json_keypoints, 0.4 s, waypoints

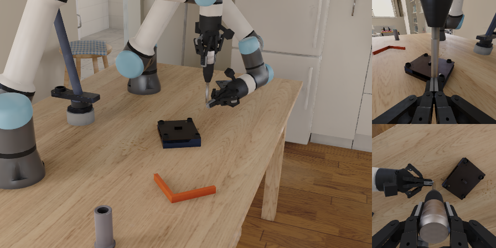R 445 131 257, 0 -1 -100, -40 -92 1, 37. L 460 152 89, -50 -83 -23, -86 51 1, 0. Camera 890 -1310 658, -31 86 -39, 94 35 2
{"right": {"points": [445.3, 131.4, 377.4, 456.2, 157.0, 257.2, 433.2, 104.5, 257.6]}, "left": {"points": [520.4, 251.8, 116.8, 451.7, 156.8, 89.3, 468.9, 146.6, 89.0]}}

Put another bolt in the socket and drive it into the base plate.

{"right": {"points": [445.2, 131.4, 378.8, 454.2, 152.6, 258.7, 435.1, 109.0, 258.9]}, "left": {"points": [520.3, 251.9, 116.8, 445.6, 160.4, 89.4, 474.8, 143.0, 89.0]}}
